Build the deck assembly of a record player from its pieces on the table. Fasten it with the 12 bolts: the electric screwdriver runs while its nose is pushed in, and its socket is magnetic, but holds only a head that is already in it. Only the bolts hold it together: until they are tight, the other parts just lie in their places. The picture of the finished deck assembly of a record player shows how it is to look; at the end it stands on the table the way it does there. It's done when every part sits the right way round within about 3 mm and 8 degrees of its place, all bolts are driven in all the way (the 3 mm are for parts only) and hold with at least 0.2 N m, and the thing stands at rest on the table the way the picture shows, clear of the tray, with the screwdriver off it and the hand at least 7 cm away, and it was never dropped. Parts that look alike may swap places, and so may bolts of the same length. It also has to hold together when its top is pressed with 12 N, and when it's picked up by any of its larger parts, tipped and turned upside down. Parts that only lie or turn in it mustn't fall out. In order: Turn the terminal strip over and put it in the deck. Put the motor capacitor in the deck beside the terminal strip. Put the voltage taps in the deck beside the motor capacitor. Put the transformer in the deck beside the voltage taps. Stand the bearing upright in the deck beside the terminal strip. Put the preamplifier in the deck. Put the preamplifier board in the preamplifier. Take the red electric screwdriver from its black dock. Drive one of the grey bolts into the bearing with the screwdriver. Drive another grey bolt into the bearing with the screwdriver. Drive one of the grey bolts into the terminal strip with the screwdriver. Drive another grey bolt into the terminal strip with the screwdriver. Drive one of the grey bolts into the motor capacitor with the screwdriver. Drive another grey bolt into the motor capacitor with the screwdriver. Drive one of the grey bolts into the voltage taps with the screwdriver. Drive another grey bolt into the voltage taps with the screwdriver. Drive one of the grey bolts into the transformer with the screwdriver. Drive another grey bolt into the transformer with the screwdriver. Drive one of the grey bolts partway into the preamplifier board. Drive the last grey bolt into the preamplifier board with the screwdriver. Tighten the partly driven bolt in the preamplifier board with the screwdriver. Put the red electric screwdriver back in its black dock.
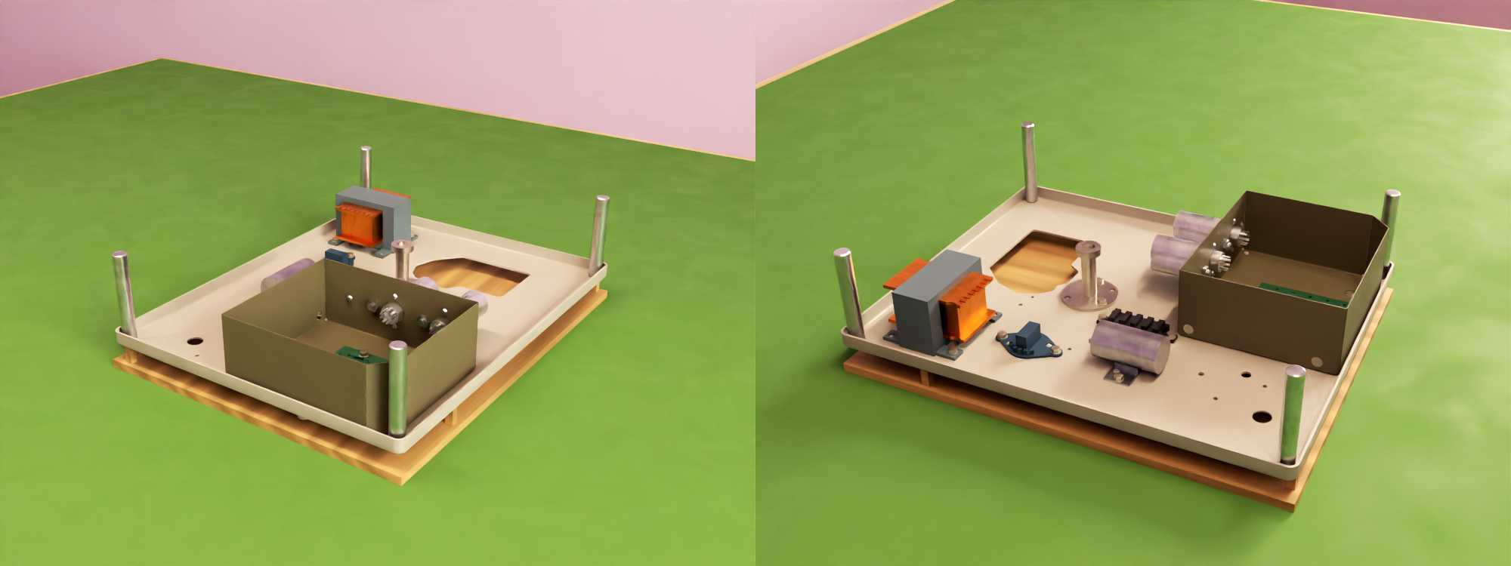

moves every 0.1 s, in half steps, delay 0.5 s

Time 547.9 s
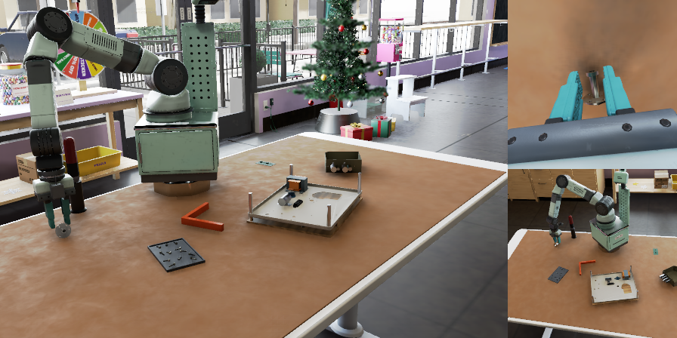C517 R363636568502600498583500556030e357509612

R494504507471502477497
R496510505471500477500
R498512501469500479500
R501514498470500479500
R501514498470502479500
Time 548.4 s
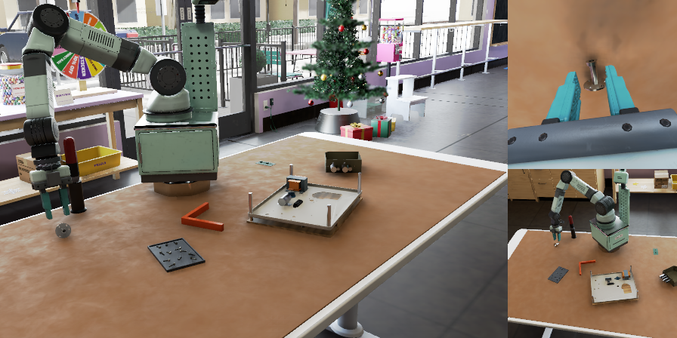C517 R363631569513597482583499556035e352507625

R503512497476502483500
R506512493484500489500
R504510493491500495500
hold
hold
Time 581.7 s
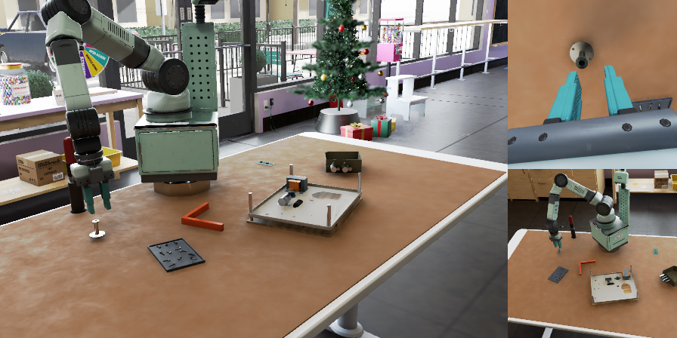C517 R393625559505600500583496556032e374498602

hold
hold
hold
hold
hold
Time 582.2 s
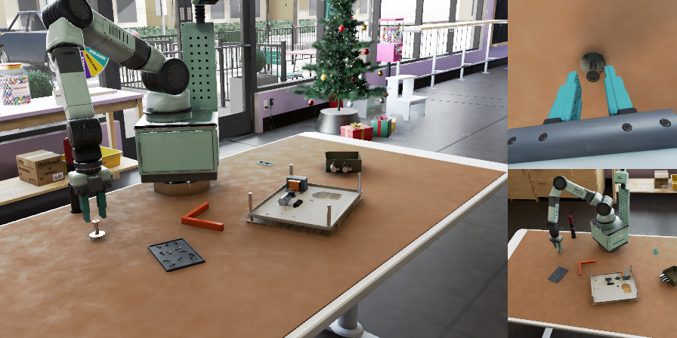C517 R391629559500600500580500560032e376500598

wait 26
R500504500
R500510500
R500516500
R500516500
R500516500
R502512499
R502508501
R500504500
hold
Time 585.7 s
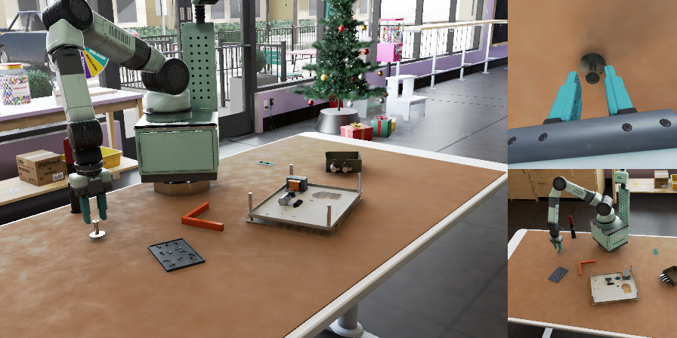C517 R391631559500600500580500560032e377501597

R500500500500500500468
hold
hold
hold
hold
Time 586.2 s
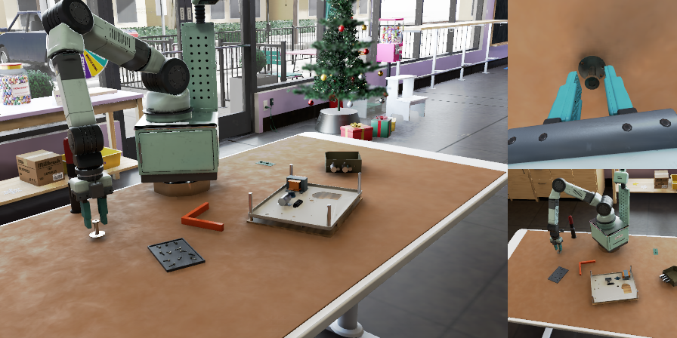C517 R391634559500600500580500560032e377503595

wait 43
R500494500
R506476502500504500500
R519458505500510500500
R548450515500516500500
R575452523500520500500
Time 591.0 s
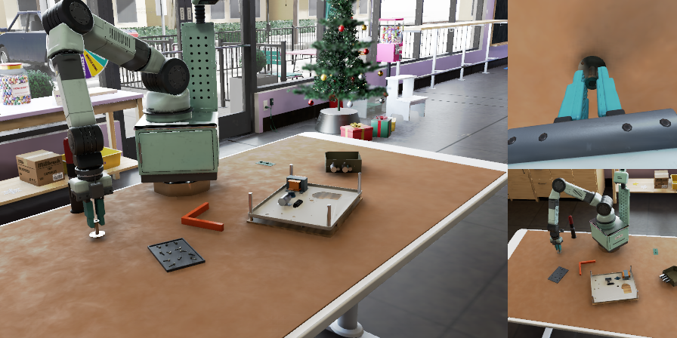C517 R391634559500600500580500560017e377503595

R591460530500522500500
R599470532502522501500
R602476535502522501500e581464491
R601478534500520500500
R602480535501520498500
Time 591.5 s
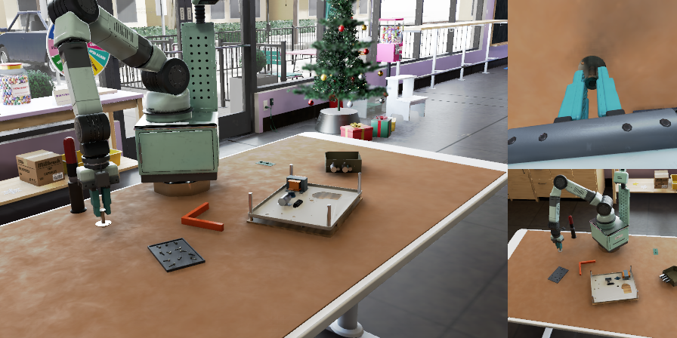C517 R398625561500600499585501553017e381497597

R604484535501520498500
R607486534500520500500
R605488533500520500500
R603490533500520500500
R605492533500520500500
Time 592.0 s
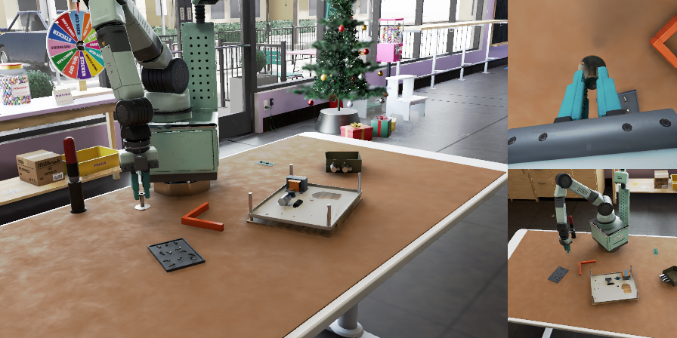C517 R424618569499600499593501536017e403485595

R604494535500520500500
R604496535501520498500e573500512
R606496536501518498500
R602498535500518500500
R604498535500518500500
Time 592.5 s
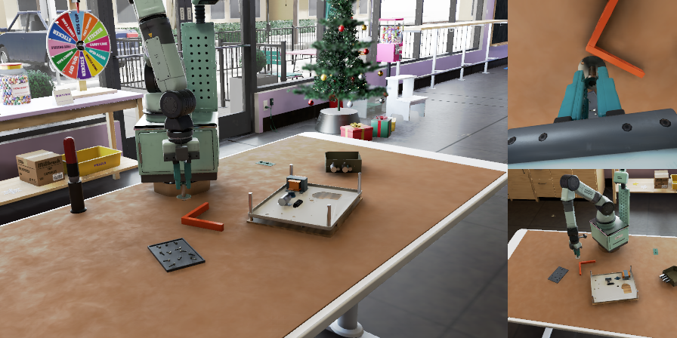C517 R451615578499600500598501518017e427480596

R606498536500520500500
R604500535501520498500e564514518
R606504536501520498500
R606506536500520500500
R602508535500520500500e565526520
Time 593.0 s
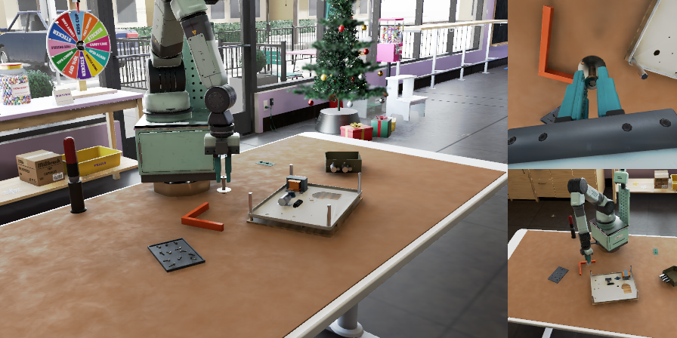C517 R478614587499600500600501501017e448480600

R603510533498520499500
R605512533499520498500
R605516533501520498500
R601524532500522500500e566546518
R591536530500522500500
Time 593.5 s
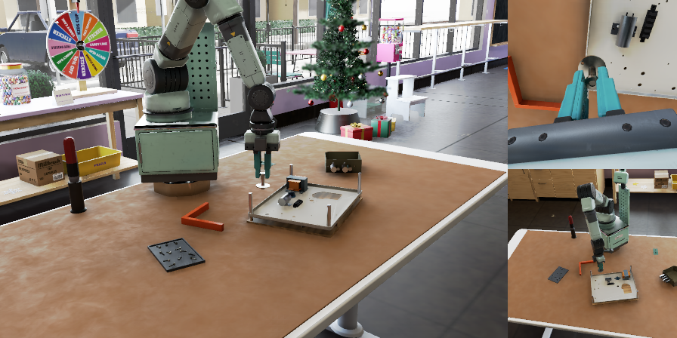C517 R506615596499600500598501482017e467484605

R572544524499520498500
R540544513499514498500
R515536506498508499500
R502520501
hold
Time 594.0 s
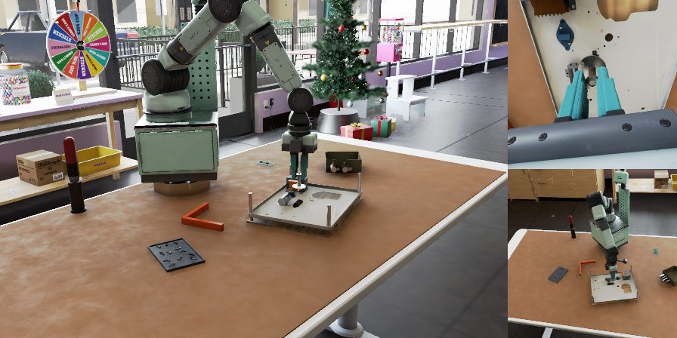C517 R532620604499600500593501464017e484493610

hold
R499500502
hold
R500500500
hold
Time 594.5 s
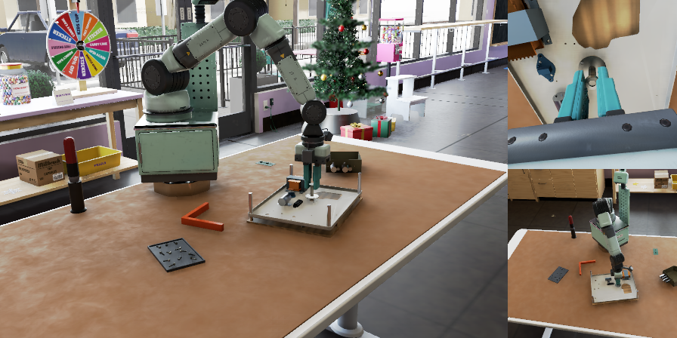C517 R540628607500600499589500455017e494502613

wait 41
R498502499
R498504499
R500508500
R500508500
R500508500
R500500500
hold
hold
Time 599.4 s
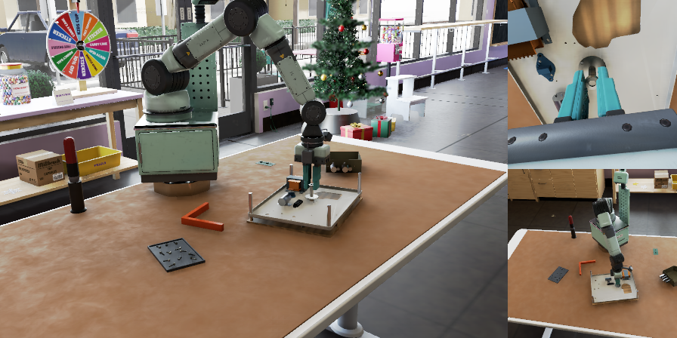C517 R540628607500600499590500455017e494503613

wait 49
R499500502
hold
R501502502
hold
R500502500
R500504500
R498506499
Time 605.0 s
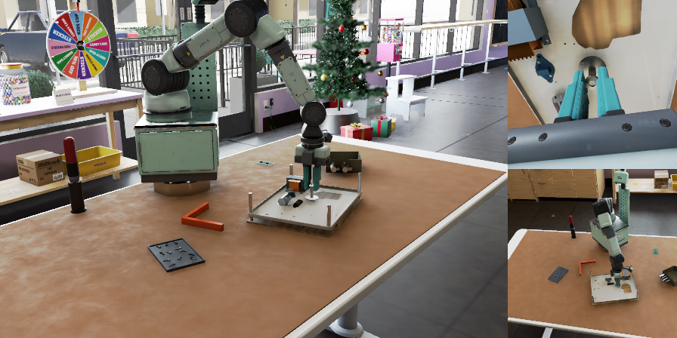C517 R540629607500600499590500455017e494503613

R498508499
R500506500
R500504500502500501500
hold
hold
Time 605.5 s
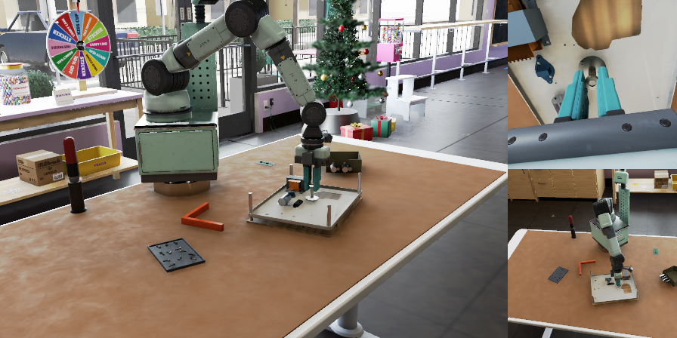C517 R540630607500600499590500456017e495503614

hold
hold
hold
hold
hold
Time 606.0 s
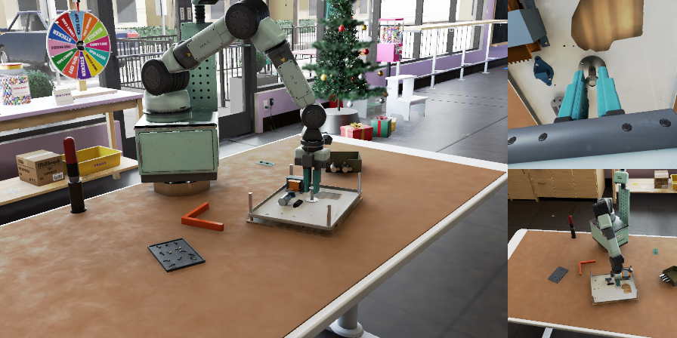C517 R540631607500600500590500455017e495505613

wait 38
R500502500500500500515
R500502500500500500509
hold
hold
hold
hold
hold
hold
hold
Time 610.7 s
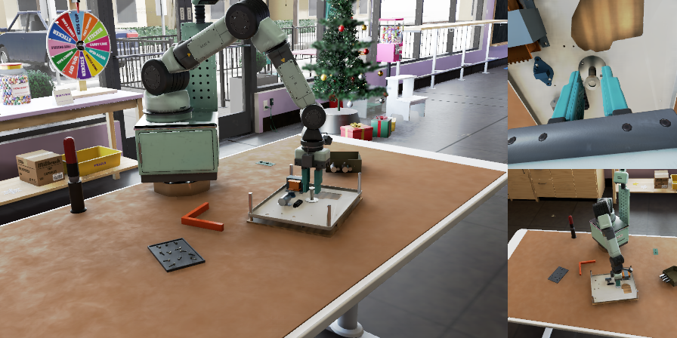C517 R540631607500600500590500455026e495505613

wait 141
R500498500
R500486500
R499468502
R503460518502496501500
R510460538504492499500
R517466565506490500500
R522474587508490500489
R526480601509488498500
R526486603509488498500
R526490603509488498500e518502532
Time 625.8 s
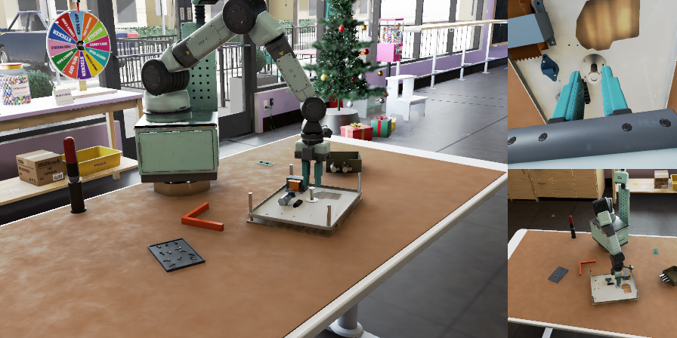C517 R540625609500600501590500457026e493501614

R524492602508490500500
R524494602506490500500
R526496603507490498500
R526500603509488498500
R525500604509488498500e524518534
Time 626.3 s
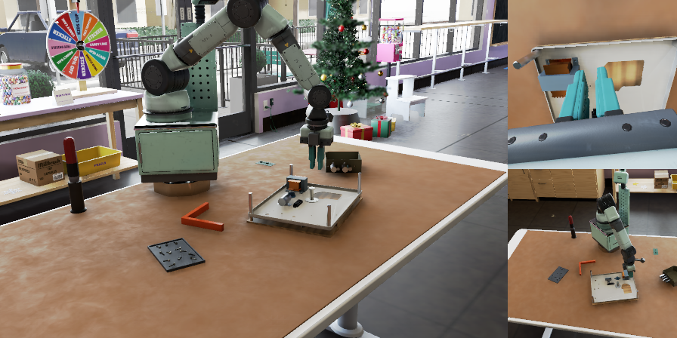C517 R547619632501600508594502466015e495497622

R525502604507490498500
R524504606507490496500
R524506602507490496500
R524508602509488496500
R523516598509488498500
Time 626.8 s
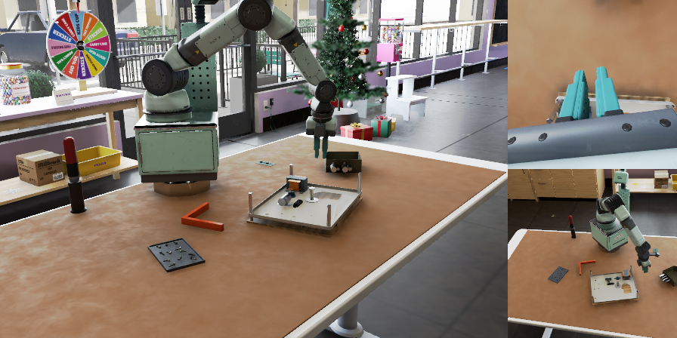C517 R553618659500599514597503476015e501499632

R520522591507488496500e526542534
R516528571507490496500
R509530542505494497500
R503524519
hold
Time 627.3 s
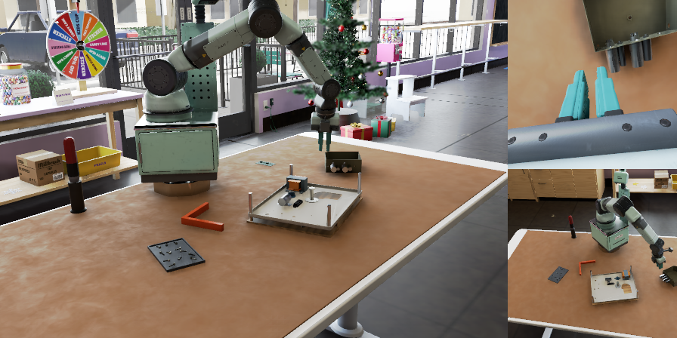C517 R560620686501598521599502486015e507505644

hold
hold
hold
hold
hold
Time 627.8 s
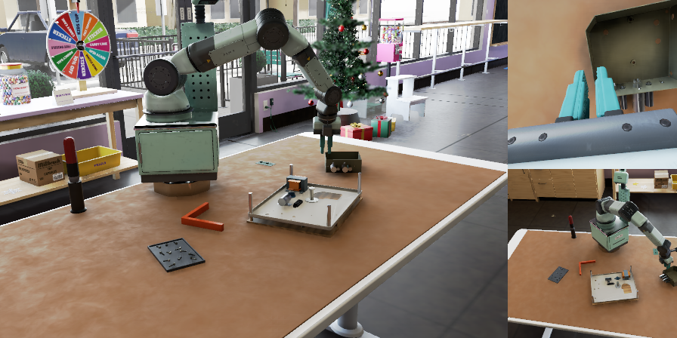C517 R562626699502597525600500492015e512514650

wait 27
R502502501
R501514504
R500526508
R500532508
R502530507
R502522507
R498516506
R499510504
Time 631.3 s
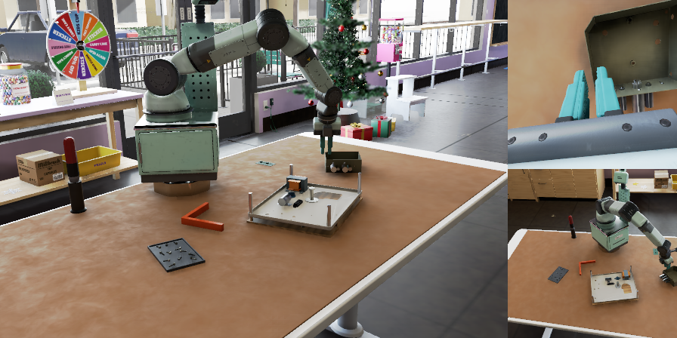C517 R563627699502597525600500492015e513515650

hold
hold
R501498498502500501485
hold
R500500500500500500500
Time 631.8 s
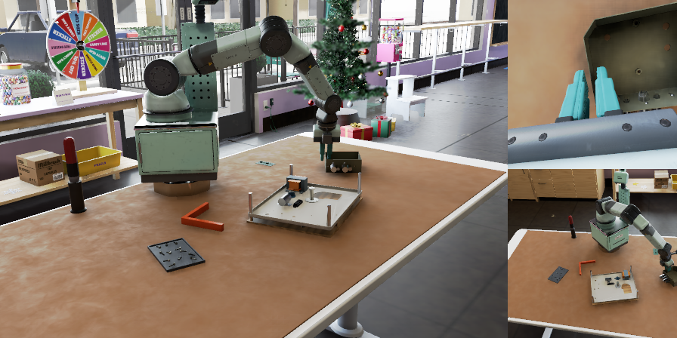C517 R563634701502597525600500492015e515519653

hold
hold
hold
hold
hold
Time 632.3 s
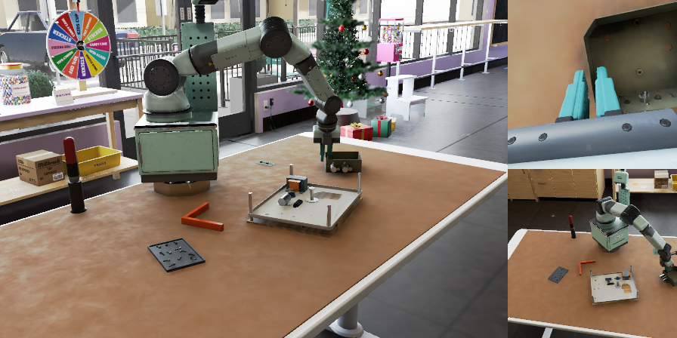C517 R563634701502597526600501492014e515520652

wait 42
R500496500500498500500
R499484496498494499500
R499470487497488497500
R500462471495476495500
R499462452493468494500
R501464436492464492500
R501468430494462492500
